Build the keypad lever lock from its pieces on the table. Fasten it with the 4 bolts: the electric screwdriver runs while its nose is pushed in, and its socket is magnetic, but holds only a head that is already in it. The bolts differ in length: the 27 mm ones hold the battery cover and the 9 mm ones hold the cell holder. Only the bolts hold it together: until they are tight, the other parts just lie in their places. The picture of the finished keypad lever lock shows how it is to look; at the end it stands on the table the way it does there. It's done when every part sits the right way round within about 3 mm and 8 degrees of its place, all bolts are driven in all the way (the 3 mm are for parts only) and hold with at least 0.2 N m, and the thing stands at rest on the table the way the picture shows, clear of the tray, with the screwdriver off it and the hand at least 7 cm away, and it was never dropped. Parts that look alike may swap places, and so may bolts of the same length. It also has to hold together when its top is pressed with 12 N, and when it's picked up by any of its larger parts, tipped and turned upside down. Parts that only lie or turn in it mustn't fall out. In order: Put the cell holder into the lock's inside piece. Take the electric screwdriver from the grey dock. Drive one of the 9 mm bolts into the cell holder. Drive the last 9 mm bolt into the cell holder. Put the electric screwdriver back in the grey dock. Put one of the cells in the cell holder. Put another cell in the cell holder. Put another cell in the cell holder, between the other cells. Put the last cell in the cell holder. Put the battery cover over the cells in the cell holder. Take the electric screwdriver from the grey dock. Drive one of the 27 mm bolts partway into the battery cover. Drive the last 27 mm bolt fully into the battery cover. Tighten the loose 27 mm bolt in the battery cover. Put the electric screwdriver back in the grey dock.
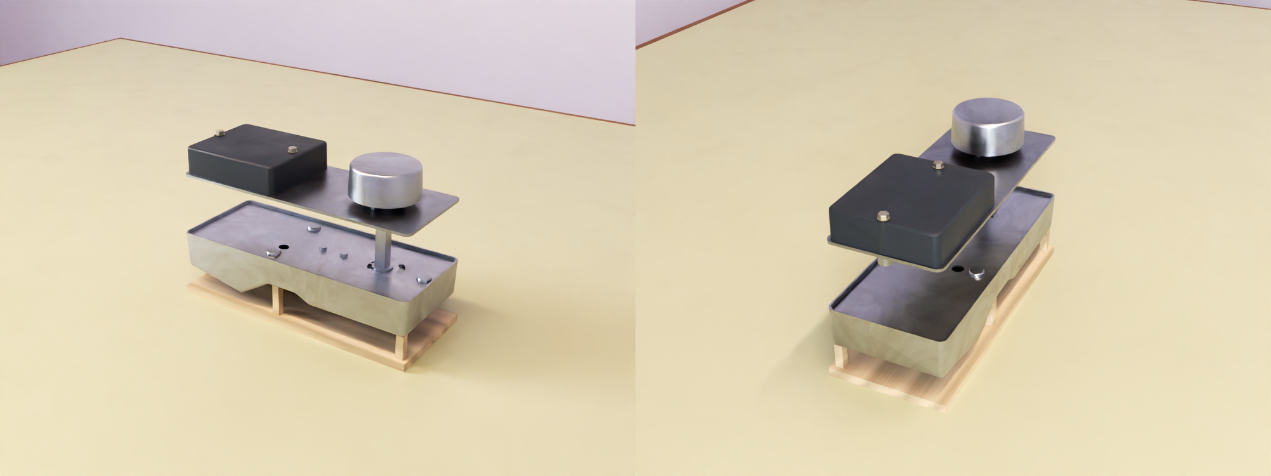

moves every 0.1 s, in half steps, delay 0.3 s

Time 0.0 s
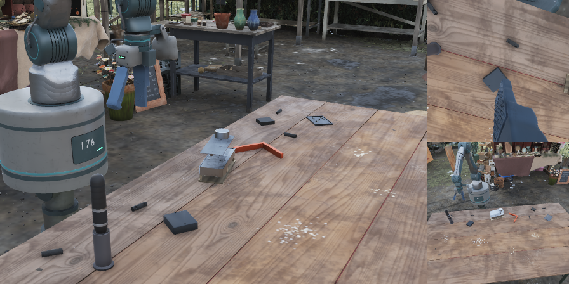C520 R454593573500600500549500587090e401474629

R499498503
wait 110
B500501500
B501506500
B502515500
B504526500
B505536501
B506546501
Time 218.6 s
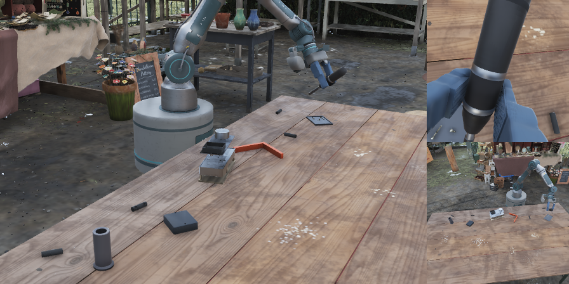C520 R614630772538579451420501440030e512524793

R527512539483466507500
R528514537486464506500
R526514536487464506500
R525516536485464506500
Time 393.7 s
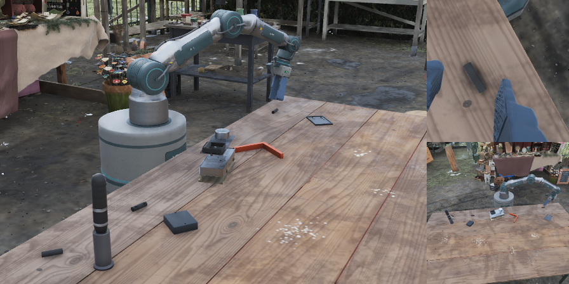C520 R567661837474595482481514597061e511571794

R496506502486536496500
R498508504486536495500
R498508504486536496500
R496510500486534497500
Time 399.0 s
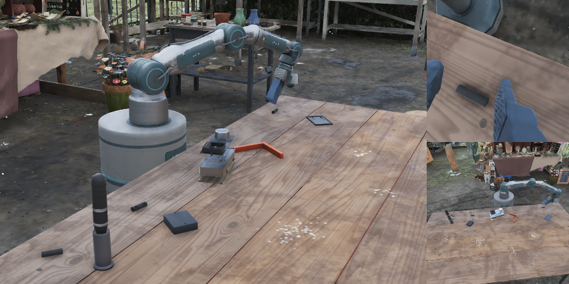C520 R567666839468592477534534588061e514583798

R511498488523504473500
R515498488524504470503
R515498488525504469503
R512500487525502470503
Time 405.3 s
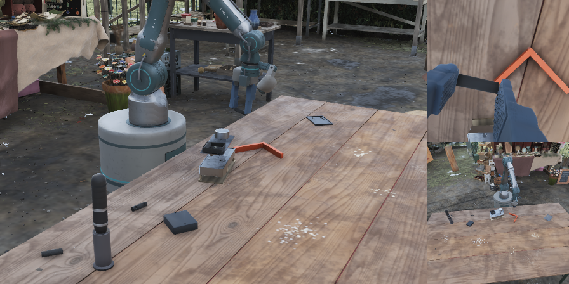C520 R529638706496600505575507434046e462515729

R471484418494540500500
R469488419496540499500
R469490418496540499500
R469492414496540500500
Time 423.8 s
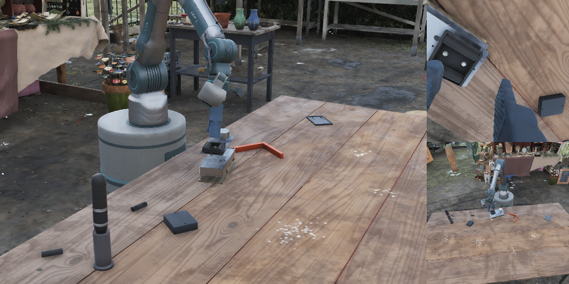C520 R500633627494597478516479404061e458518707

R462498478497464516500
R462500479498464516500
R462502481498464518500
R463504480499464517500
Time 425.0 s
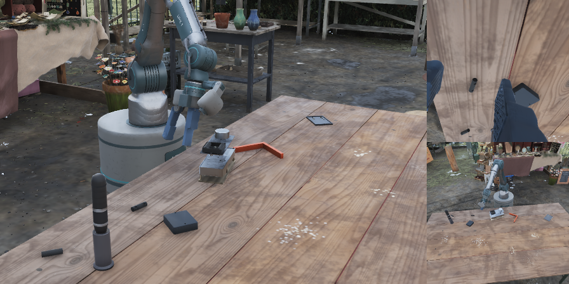C520 R478636613482593467583496445061e455519702

R464510480506466519500
R463512480506466519500
R462514483506466519500
R461512483506466520500
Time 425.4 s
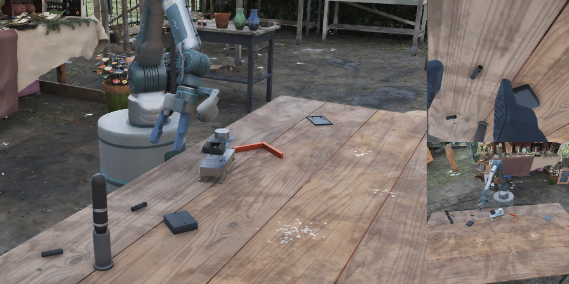C520 R470638608478591465595511470061e454520699

R460512481506466518500
R462514480508466519500
R463514482508468520500
R465514483509468519500
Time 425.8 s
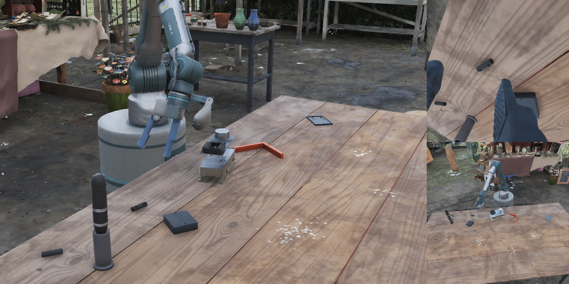C520 R462641604475590463597525494061e453522695

R466516482508468518500
R465520480509466518500
R466522480509466519500
R462524481511468520500
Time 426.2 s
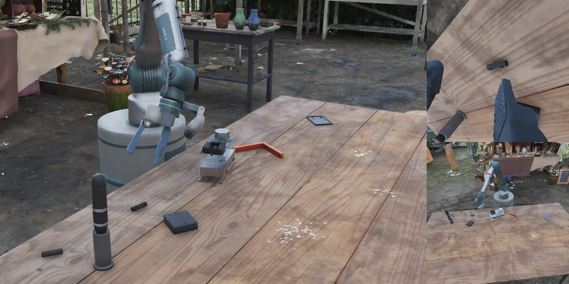C520 R455645600472588463591537519061e452524691

R463526483512468520500
R464532486513468518500
R466536485512468519500
R470546486511470517500
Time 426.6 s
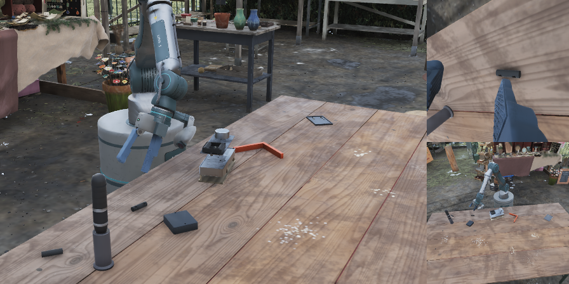C520 R448650596469588463580545539061e451527685

R475554486511474514500
R484552491507484507500
R493542497502494503500
R497522502
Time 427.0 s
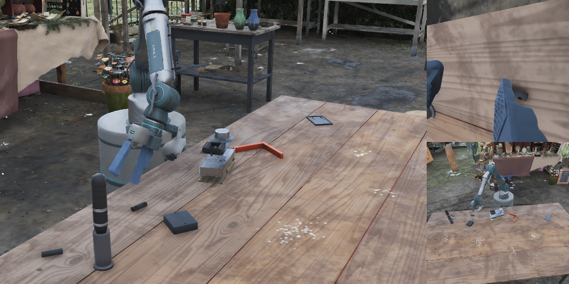C520 R442659592467587464563549560061e450533677

hold
R499498503
hold
hold
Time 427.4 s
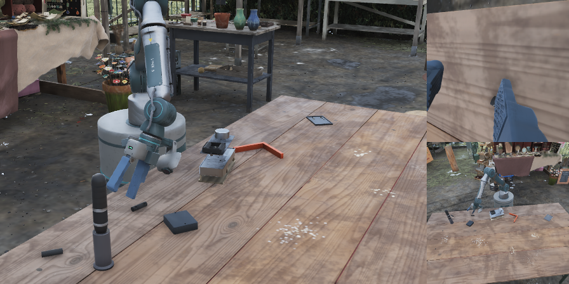C520 R440667591466587464559549564061e450536673

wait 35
R501496502502500499500
R505496497508500493500
R509498492515500487500
R513498490521500481500
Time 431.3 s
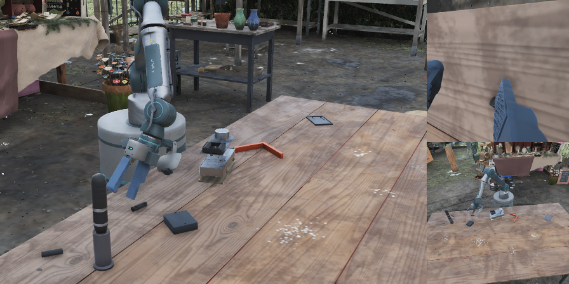C520 R440667591466587464559549564061e450536673

R516498488525500475500
R520498487528500473500
R523498487529500471500
R523498488529500472500
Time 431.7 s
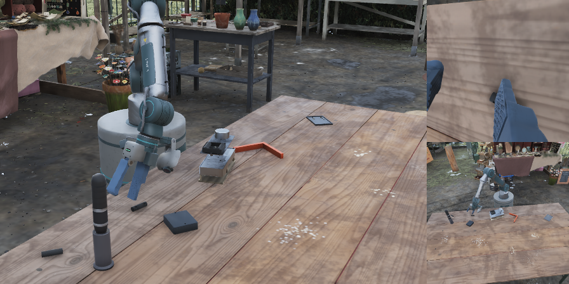C520 R443667589475593475563536569061e447538670

R520500490526500475500
R515508493516500482500
R509510498509500489500
hold
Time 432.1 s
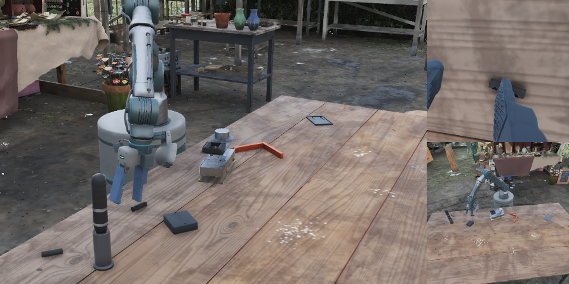C520 R447667586495600496568506573061e444544664

hold
hold
hold
hold
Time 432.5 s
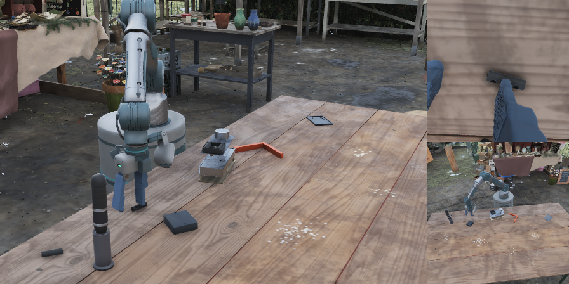C520 R449669585500600501568500573061e443547661

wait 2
R501498501
hold
R501500501
R499502501
R500502503
R500502503
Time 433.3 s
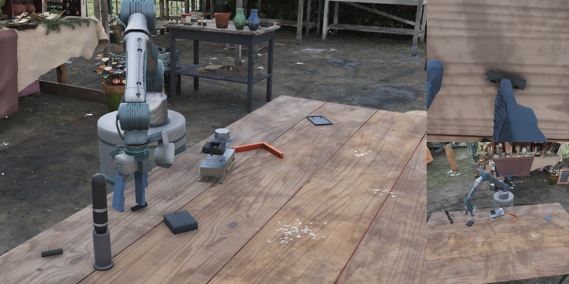C520 R449669585500600500568500573061e443547661

R500502503
R498502504
R498502504
R500496503
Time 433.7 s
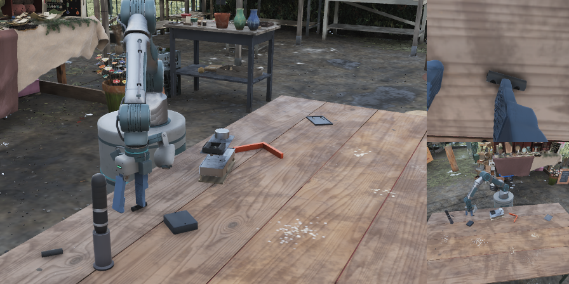C520 R449670585500600500568500573061e443547661

hold
hold
hold
hold
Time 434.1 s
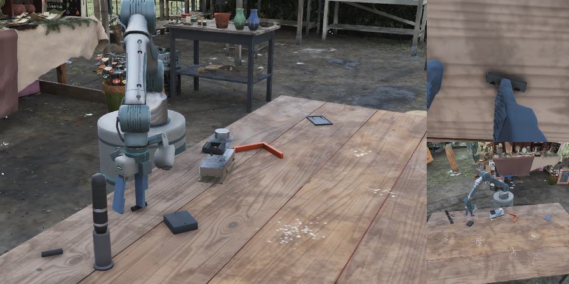C520 R449670585500600500568500573061e443547661

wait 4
R500498503
R498500504
hold
R499500501
R497500503
R494500505
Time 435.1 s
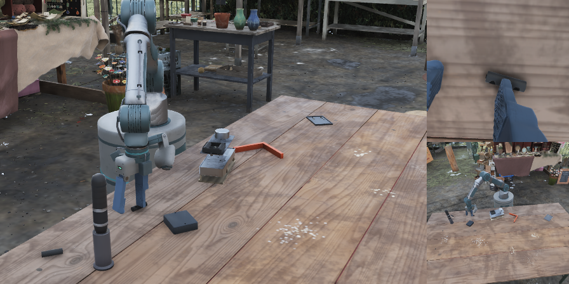C520 R449670585500600500568500573061e443547661

R491500508
R490500510
R491500511
R491500511
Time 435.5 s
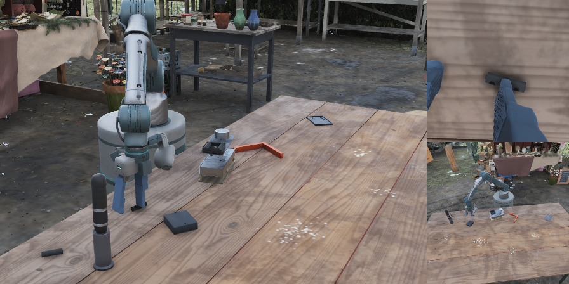C520 R448670586500600500568500573061e442547661

R491500511
R491500511
R491500511
R491500511
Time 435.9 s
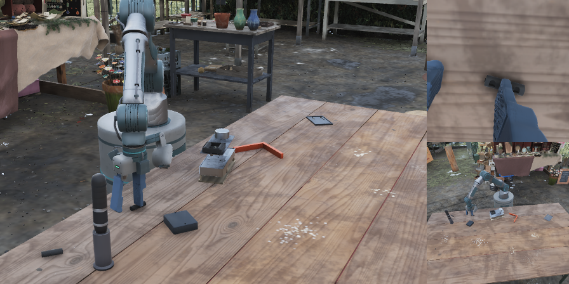C520 R446670587500600500568500573061e442546662

R491500511
R491498511
R491500511
R491500511
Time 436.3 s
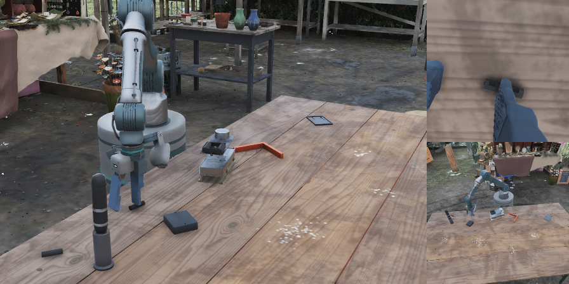C520 R445670589500600500568500573061e441545663

R490500510
R491500511
R494500508
hold
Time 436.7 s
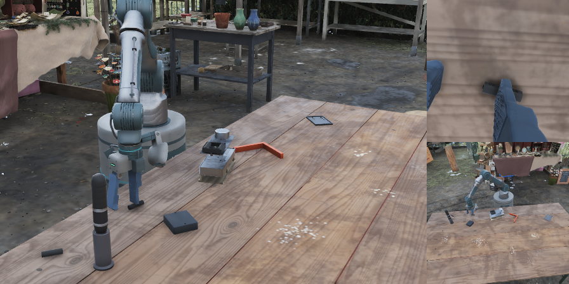C520 R443670591500600500568500573061e440544663

hold
hold
hold
hold
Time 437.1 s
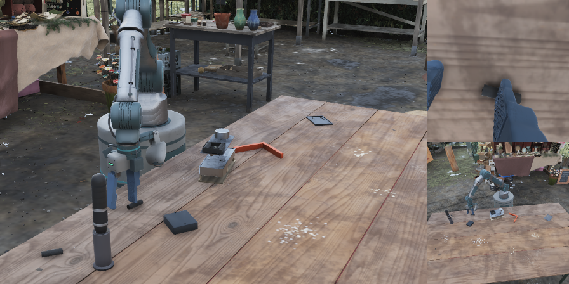C520 R442670592500600500568500573061e439544664

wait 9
R500494503
R500480503
R501470507499500501500
R505474514497498511500
R508486526494498522500
R510494534491496532500
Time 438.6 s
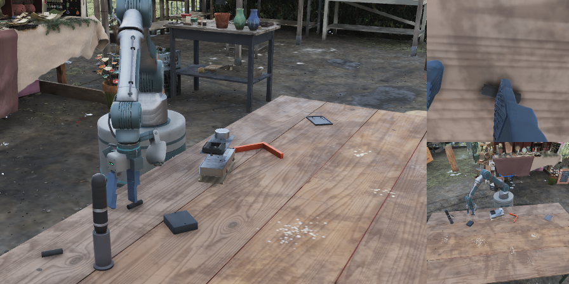C520 R442668592500600500568500573061e440542665

R510494542490496535500
R512498542491496536500
R511498537490498533500
R510498527492498526500
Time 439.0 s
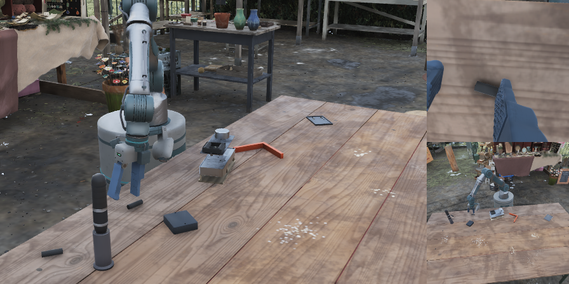C520 R444666597484599496566514574061e447538670

R507496517494498516500
R501496509
hold
hold
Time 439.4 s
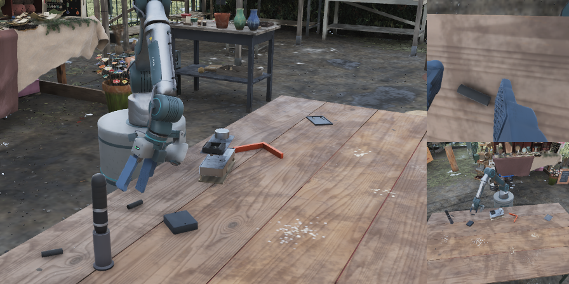C520 R446666603464593489559532574061e454536673

hold
hold
hold
hold
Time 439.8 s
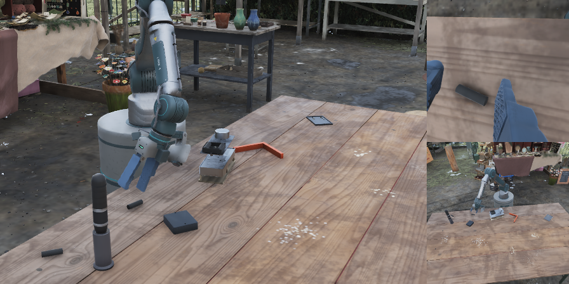C520 R446666604463592489559533574061e454536673

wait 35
R501498502501500497500
R502500499504502492500
R504502495508502483500
R505504489512504475500
R506504488515504470500
R508504487516504468500
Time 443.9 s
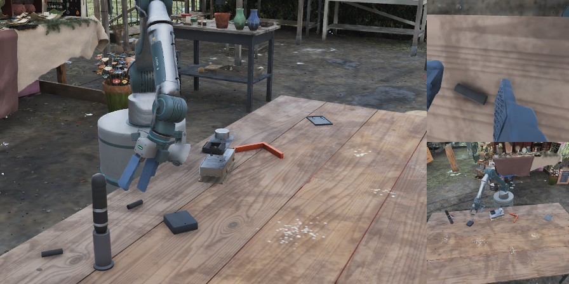C520 R447667603470595493562525574061e452537673

R507504487514504466503
R509504485515504467503
R507502483513504470503
R508504488511502474496
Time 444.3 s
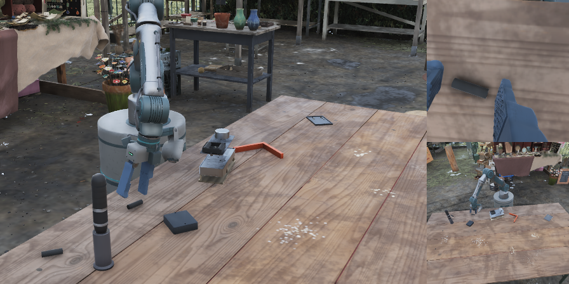C520 R448668600489599503567506574062e446540668

R504506493507502479500
R501512499
R499512501501500496500
R499506501
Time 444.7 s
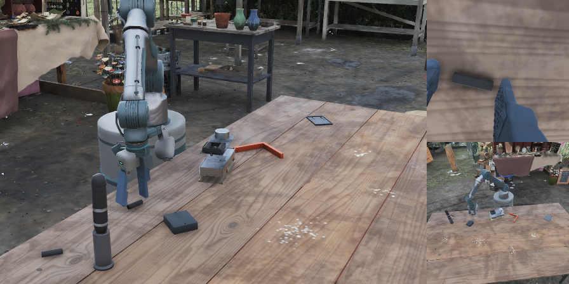C520 R450669597507599511568487573063e441544663

hold
hold
hold
hold
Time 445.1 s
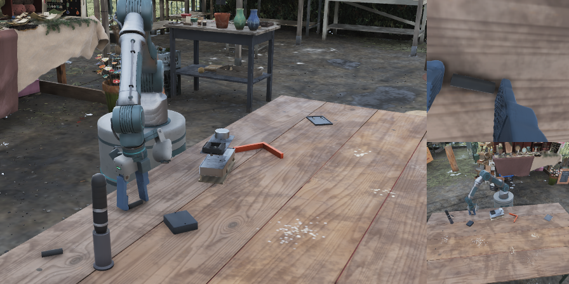C520 R450671597509599512567485572061e440546662

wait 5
R499498501500502500491
R497496500
R496496499500500500481
hold
R499496501
hold
hold
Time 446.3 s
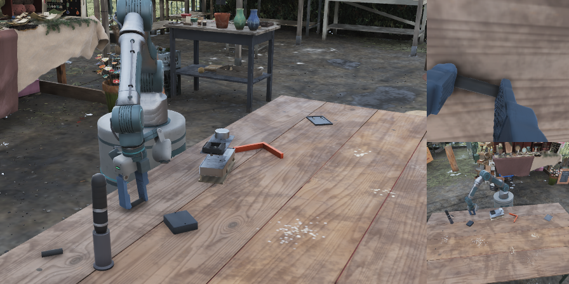C520 R449671596509599512568485572048e440546662

R500498503500500500490
hold
hold
R499496501
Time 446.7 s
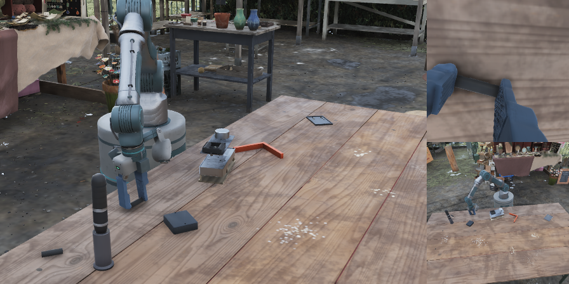C520 R449671596509599512568485572048e440546662

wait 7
R500486503
R501468501
R507450507
R516442518499496501500
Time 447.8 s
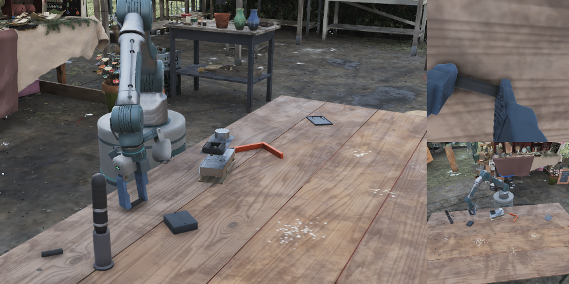C520 R449670596509599512568485572047e440546662

R531442534499492501500
R547442550497490503500
R557444562497488503500
R563444568497486503500
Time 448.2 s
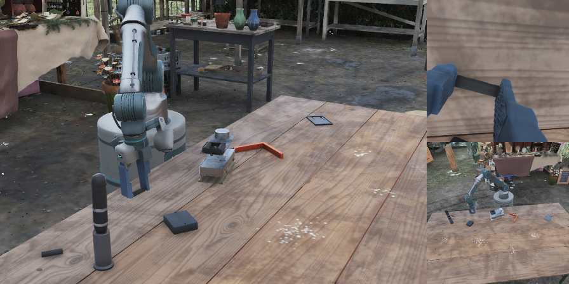C520 R452660599508599511566486574047e442539668

R565448568499486501500
R566454567498484501500
R567458569497482503500
R568460569497482502500
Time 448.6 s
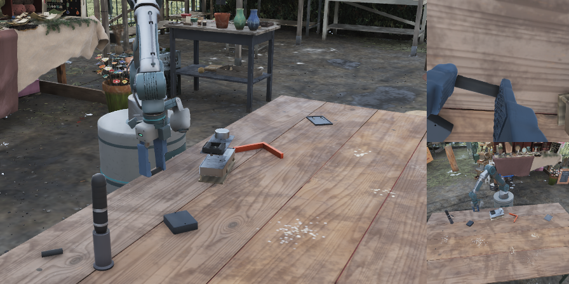C520 R467648613505600509558490581047e447529682

R569460571497482502500
R570462571496480500500
R569464573496480500500
R571468573496478500500
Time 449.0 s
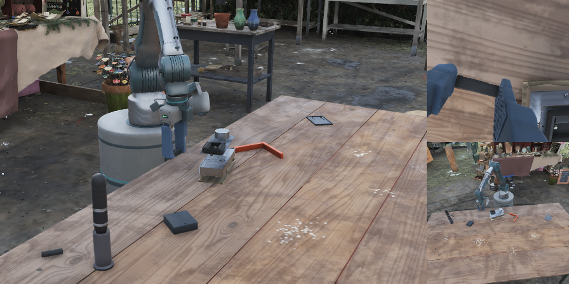C520 R479641625502600506549494587047e452522695

R572474569496478500500
R571482567496478500500
R560498556497480499500
R547518545500484500500
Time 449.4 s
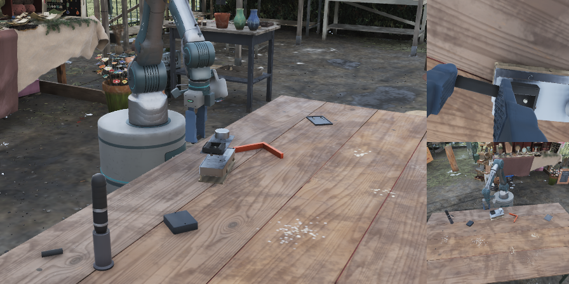C520 R493635639500600502535498594047e455518707

R529532527502490499500
R514536513
R501526504
R499510502
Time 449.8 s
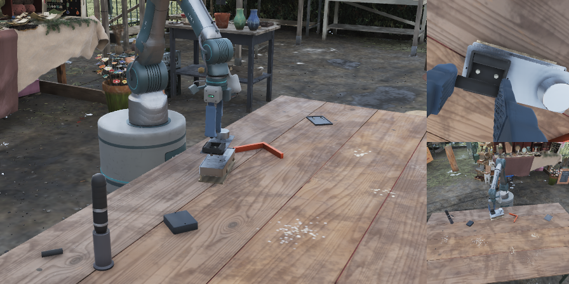C520 R504638648499600501524499597047e458518710

hold
hold
hold
hold
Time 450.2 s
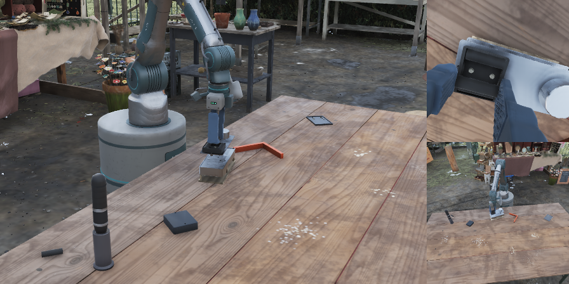C520 R504642649499600502524499597047e460518708

hold
R499498502
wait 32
R498500500496500501500
R500502500488500503500
R502504500483500504500
R502506501482500504500
R500508502486500503500
